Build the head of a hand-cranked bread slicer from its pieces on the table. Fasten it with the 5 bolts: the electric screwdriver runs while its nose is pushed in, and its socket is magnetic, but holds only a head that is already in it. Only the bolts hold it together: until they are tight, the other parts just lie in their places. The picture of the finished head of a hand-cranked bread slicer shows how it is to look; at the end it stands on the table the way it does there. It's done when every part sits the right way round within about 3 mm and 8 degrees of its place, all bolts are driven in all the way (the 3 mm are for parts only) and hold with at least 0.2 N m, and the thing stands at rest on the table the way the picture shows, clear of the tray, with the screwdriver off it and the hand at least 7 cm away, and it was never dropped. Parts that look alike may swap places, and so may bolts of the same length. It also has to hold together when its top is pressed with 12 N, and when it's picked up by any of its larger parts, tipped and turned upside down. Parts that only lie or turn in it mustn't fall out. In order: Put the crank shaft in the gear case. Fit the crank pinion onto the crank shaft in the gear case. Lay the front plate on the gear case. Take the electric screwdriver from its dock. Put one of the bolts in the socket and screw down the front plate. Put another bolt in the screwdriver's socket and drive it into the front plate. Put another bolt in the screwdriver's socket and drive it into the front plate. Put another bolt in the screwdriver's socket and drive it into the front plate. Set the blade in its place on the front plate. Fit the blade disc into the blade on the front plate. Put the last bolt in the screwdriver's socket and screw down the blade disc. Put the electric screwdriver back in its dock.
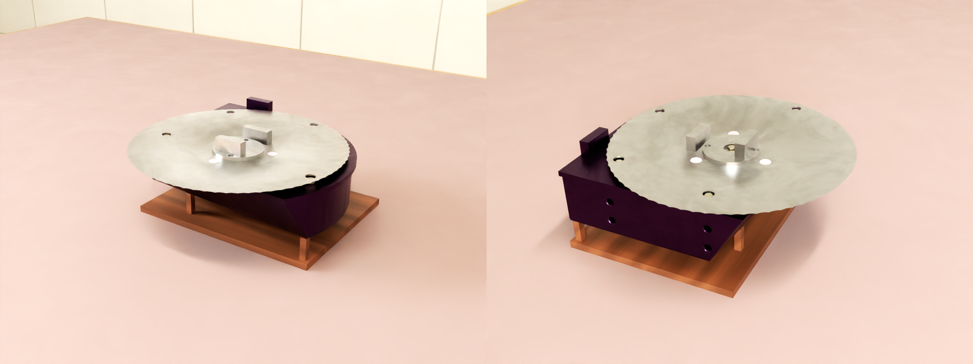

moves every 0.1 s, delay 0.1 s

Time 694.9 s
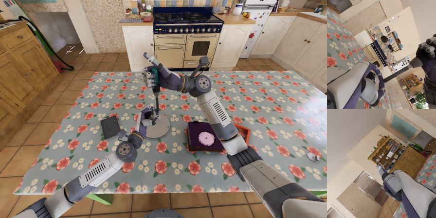C547 R482558337426485435437482576000t567594579i521543575m505540572r489537569l472540569e573615292 L495610349589483543544499410000t519459606i521447608m506455562r490457556l478458551e403626252

hold
hold
hold
hold
hold
hold
hold
hold
hold
Lt502494497
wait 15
L500500499t501497499i500504498
R500500500 Lt500501500i500499500
R501499500 Lt500503500i500498500
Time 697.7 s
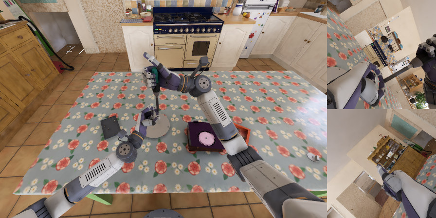C547 R482558337425485435437482576000t567594579i522543575m505540572r489537569l472540569e573615292 L495610349589483543544499410000t519459606i521447608m506455562r490457556l478458551e403626252

Lt500504500i500496500
Lt500503500
hold
hold
hold
